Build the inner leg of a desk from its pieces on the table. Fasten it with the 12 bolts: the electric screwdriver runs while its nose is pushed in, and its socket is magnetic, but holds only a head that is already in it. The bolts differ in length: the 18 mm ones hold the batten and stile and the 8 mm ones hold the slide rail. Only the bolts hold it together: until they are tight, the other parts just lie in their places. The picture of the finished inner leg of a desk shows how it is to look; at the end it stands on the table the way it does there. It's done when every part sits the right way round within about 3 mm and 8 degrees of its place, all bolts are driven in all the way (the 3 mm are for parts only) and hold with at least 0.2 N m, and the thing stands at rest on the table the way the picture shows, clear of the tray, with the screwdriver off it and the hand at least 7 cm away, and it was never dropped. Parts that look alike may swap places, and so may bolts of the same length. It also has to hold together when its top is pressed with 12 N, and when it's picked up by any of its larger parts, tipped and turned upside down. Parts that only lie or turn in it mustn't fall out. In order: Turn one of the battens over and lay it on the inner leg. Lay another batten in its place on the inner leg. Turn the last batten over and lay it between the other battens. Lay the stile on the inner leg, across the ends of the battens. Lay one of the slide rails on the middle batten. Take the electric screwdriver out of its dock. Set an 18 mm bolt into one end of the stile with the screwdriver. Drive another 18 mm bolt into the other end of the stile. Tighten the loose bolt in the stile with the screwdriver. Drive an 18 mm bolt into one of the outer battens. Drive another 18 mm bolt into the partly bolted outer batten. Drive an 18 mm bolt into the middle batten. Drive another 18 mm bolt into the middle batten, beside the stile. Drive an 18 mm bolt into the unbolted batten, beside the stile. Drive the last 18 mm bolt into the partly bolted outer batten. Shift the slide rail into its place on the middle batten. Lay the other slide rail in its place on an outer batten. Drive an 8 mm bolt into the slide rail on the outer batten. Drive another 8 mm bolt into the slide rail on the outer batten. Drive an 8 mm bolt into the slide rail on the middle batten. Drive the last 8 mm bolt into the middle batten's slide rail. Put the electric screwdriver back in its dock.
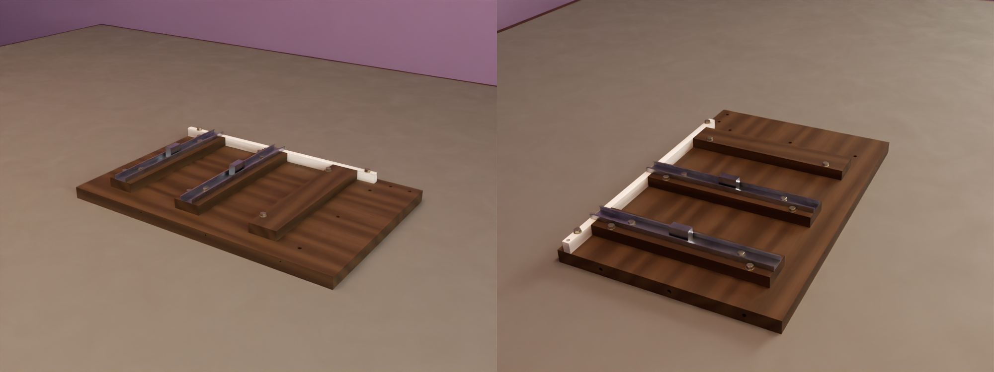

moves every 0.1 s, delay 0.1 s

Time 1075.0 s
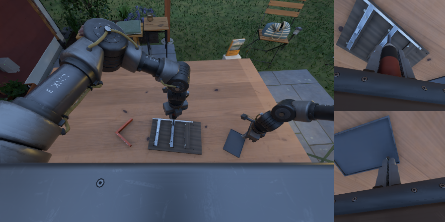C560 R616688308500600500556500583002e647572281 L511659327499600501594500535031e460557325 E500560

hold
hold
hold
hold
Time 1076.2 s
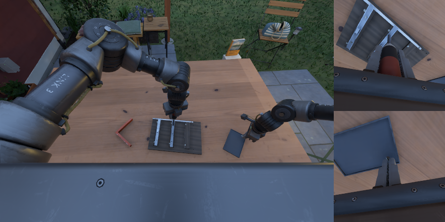C560 R616688308500600500556500583002e647572281 L511659327499600501594500535031e460557325 E500560

hold
hold
hold
hold
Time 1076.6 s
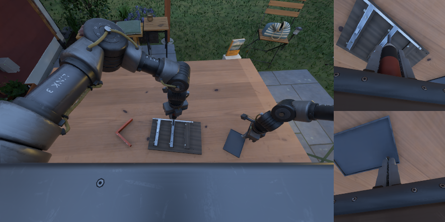C560 R616688308500600500556500583002e647572281 L511659327499600501594500535031e460557325 E500560

hold
hold
hold
hold
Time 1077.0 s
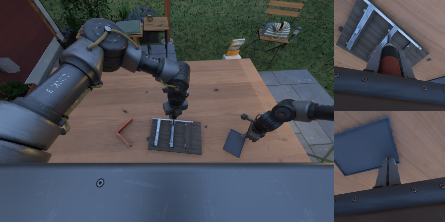C560 R616688308500600500556500583002e647572281 L511659327499600501594500535031e460557325 E500560

hold
hold
hold
hold
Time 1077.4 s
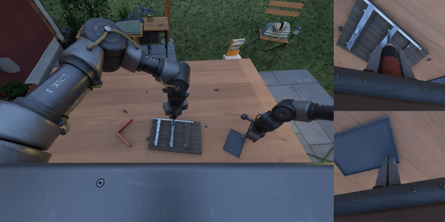C560 R616688308500600500556500583002e647572281 L511659327499600501594500535031e460557325 E500560

hold
hold
hold
hold
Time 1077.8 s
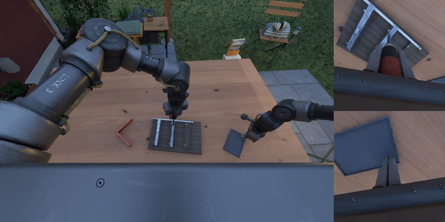C560 R616688308500600500556500583002e647572281 L511659327499600501594500535031e460557325 E500560

hold
hold
hold
hold
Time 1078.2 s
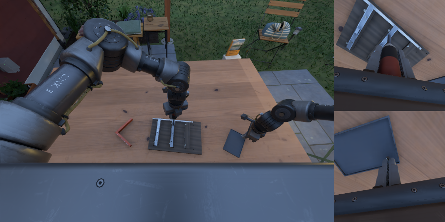C560 R616688308500600500556500583002e647572281 L511659327499600501594500535031e460557325 E500560

hold
hold
hold
hold
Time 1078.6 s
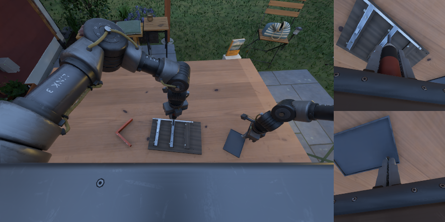C560 R616688308500600500556500583002e647572281 L511659327499600501594500535031e460557325 E500560

hold
hold
hold
hold
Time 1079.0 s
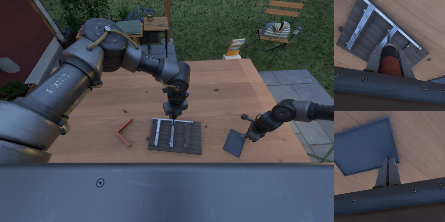C560 R616688308500600500556500583002e647572281 L511659327499600501594500535031e460557325 E500560

hold
hold
hold
hold
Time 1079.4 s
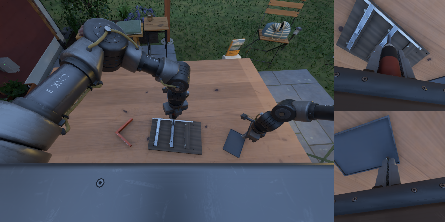C560 R616688308500600500556500583002e647572281 L511659327499600501594500535031e460557325 E500560

hold
hold
hold
hold
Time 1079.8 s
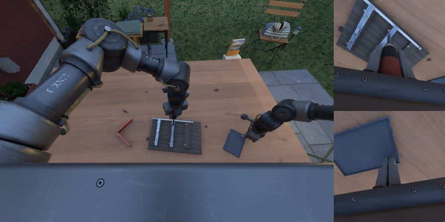C560 R616688308500600500556500583002e647572281 L511659327499600501594500535031e460557325 E500560

hold
hold
hold
hold
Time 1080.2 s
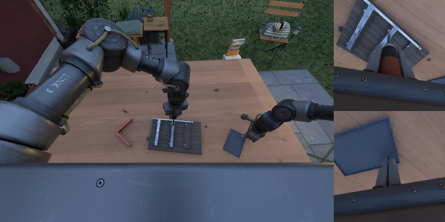C560 R616688308500600500556500583002e647572281 L511659327499600501594500535031e460557325 E500560

hold
hold
hold
hold
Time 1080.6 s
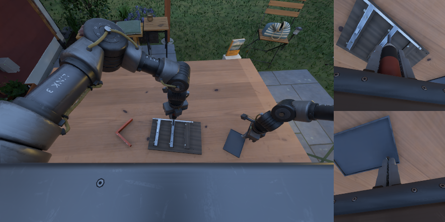C560 R616688308500600500556500583002e647572281 L511659327499600501594500535031e460557325 E500560

hold
hold
hold
hold
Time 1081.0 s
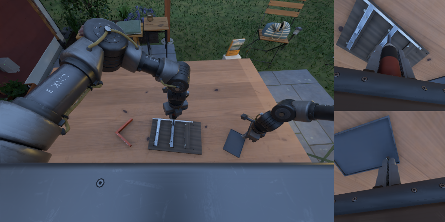C560 R616688308500600500556500583002e647572281 L511659327499600501594500535031e460557325 E500560

hold
R500495500 L499503500
R498488500 L500505499
R490480501501499504500
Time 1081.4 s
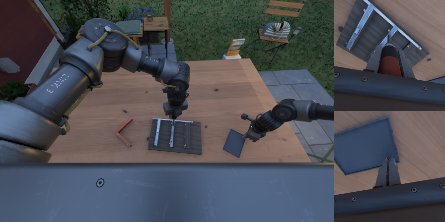C560 R616687308500600500556500583002e647572281 L511659327499600501594500535031e460557325 E500560

R480474503501497509500 L500503500
R466476504503495515500 L499503500
R454482505504493521500 L499504500
R449486505506493523500e504500491
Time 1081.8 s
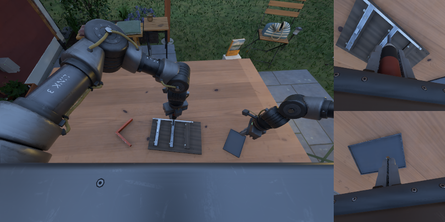C560 R605677309484599503551506586002e650567277 L511660327499600501594500535031e460557325 E500560

R448487506507493524500
R447487506507493525500
R446485507508493524500 L500504500
R447484508509494524500
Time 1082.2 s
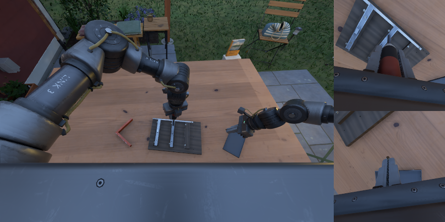C560 R583672311450586508538513592002e651569274 L511660327499600501594500535031e460558325 E500560

R449485508509494524500 L500504500
R449485508510495524500e492518507
R447484508510495524500 L500504500
R448484507511496523500
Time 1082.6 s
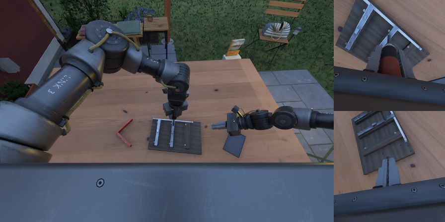C560 R560665314423563513525512596002e649575276 L511660327499600501594501535031e460558325 E500560

R450484506511496523500
R455485506510497521500
R461487505509498518500
R471490504507499514500 L500504500
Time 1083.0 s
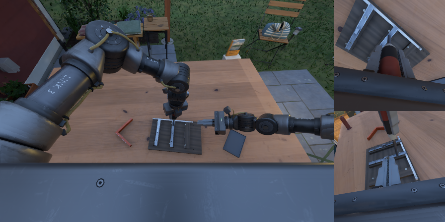C560 R540658317407534515517504598002e643587280 L511660327499600501594501535031e460558325 E500560

R480493504505500510500
R489496502503500506500
L500504500
hold
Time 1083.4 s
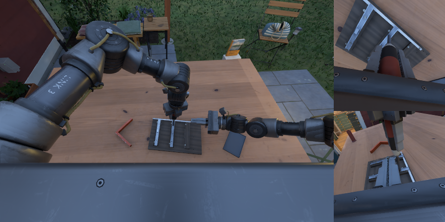C560 R533655318403520516516500599002e638594281 L511660327499600501594501535031e461558325 E500560

L500504499
hold
hold
L499504499
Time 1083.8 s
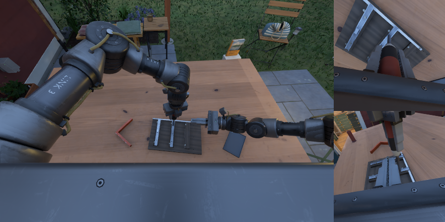C560 R533655318403520516516500599002e638594281 L511661327499600501594500535031e461558325 E500560

hold
hold
L500504500
hold
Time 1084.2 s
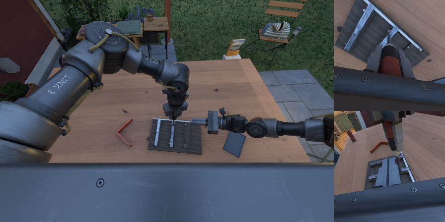C560 R533655318403521516516500599002e638594281 L511661327500600501594500535031e460558325 E500560

hold
hold
hold
hold
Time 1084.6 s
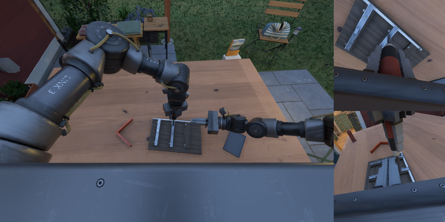C560 R533655318403521516516500599002e638594281 L511661327499600501594500535031e460558325 E500560

hold
hold
hold
hold
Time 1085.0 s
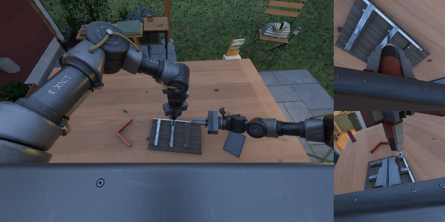C560 R533655318403521516516500599002e638594281 L511661327499600501594500535031e460558325 E500560

hold
hold
hold
hold
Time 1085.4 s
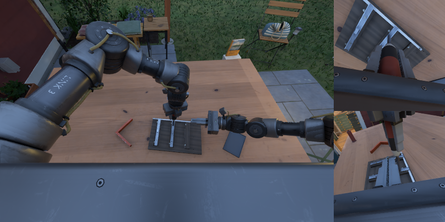C560 R533655318403521516516500599002e638594281 L511661327499600501594500535031e460558325 E500560

hold
hold
hold
hold
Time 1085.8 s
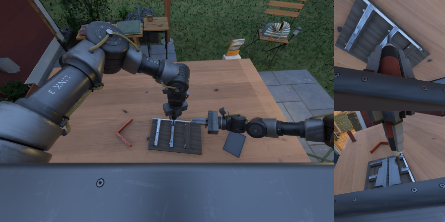C560 R533655318403521516516500599002e638594281 L511661327499600501594500535031e460558325 E500560

hold
hold
hold
hold
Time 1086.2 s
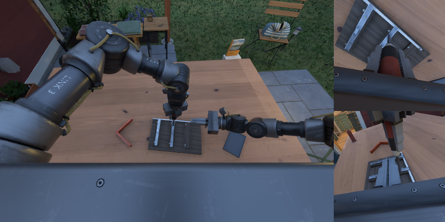C560 R533655318403521516516500599002e638594281 L511661327499600501594500535031e460558325 E500560

hold
hold
hold
hold
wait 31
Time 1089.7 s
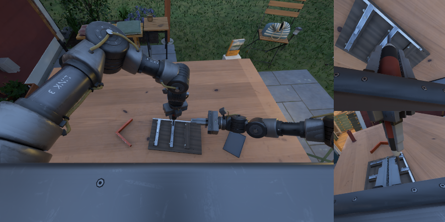C560 R533655318403521516516500599002e638594281 L511661327499600501594500535031e460558325 E500560

hold
hold
hold
hold
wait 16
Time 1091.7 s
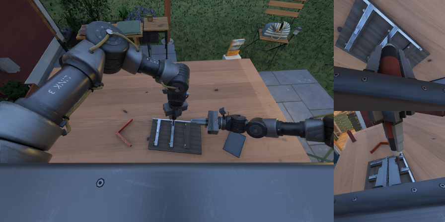C560 R533655318403521516516500599002e638594281 L511661327499600501594500535031e460558325 E500560

hold
hold
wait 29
L500504499501500500500
L499502493507500499500
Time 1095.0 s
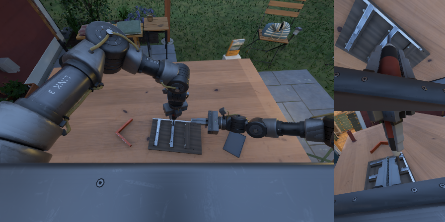C560 R533655318403521516516500599002e638594281 L511661327499600501594500535031e460558325 E500560

L498500485515500498500
L497502482518500498500e508509497
L497504482518500499500e514516494
L497506482518500499500
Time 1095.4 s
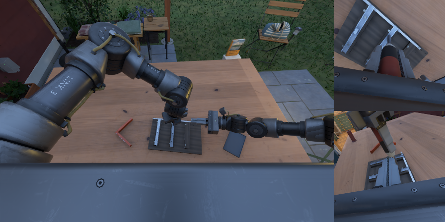C560 R533655318403521516516500599002e638594281 L510660321502597524594490534031e462558325 E500560

L498505484516500499500
L499495489510500499500e527497490
L499484496
R496502501 L499481501
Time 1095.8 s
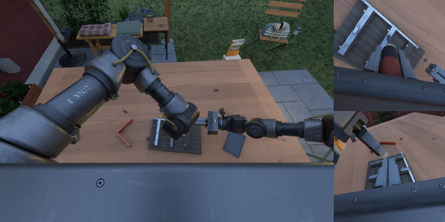C560 R532656318403521516516500599002e637595281 L510660315503590543593482531031e473563320 E500560

R491504502 L499483501
R482508503 L496478503496500500500e489478505
R475512504e482514513 L491470506491500501500
R467515505 L485465511484500502500
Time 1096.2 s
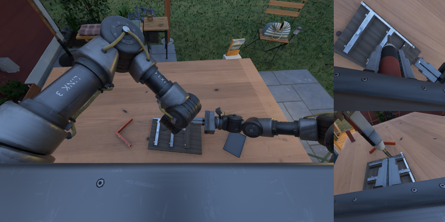C560 R527656319403520516516500599002e635596283 L508649316503592539593484532031e472553322 E500560

R461517507 L480465516478500502500
R458520506 L478468516476500501500
R459517506 L481469515478500501500
R464516504 L489484509486500501500
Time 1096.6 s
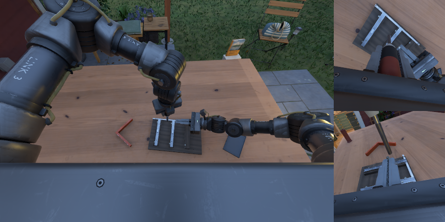C560 R511665321403520515516500599002e623606288 L501637321500600509594497535031e451542326 E500560

R471514504 L498500503
R480510503 L501505500
R487506502
R494503501
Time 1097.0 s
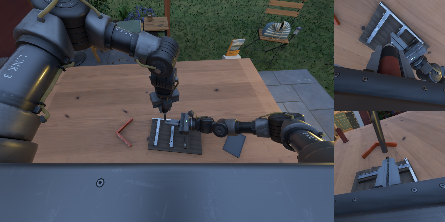C560 R499671323403520516516500599002e611613292 L499636323499600501594500535031e444541327 E500560

hold
R500500500
hold
hold
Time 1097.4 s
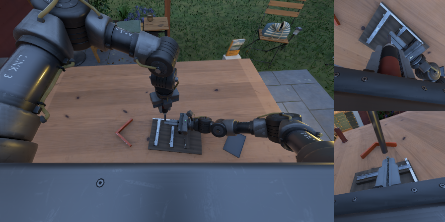C560 R498671323403521516516500599002e609614292 L499636323500600501594500535031e444541327 E500560

hold
hold
hold
hold
hold
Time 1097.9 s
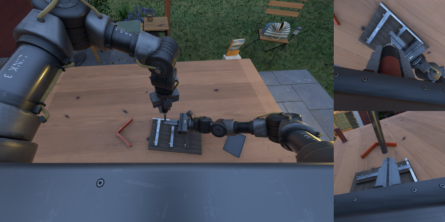C560 R498671323403521516516500599002e609614292 L499636323500600501594500535031e444541327 E500560

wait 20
L500500500
L500504501
L499506501
L499506500
L500506499
